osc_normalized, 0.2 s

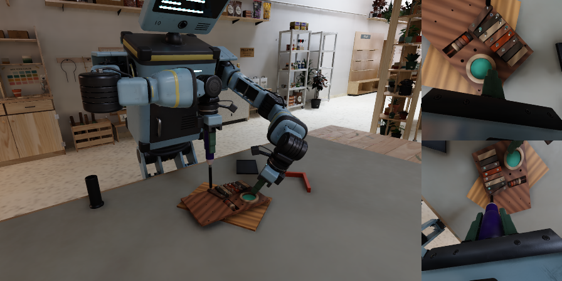R 377 -34 194, 0 0 -100, 98 -18 0, 34. L 490 75 44, -46 -27 -85, -50 86 0, 0. Base. Camera 1022 -445 472, -80 51 -31, 55 83 -3

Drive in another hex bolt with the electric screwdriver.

[0.000, 0.000, 0.000, 0.000, 0.000, 0.000, 0.63, 0.000, 0.000, 0.000, 0.000, 0.000, 0.000, 1.00, 0.000, 0.000, 0.000]
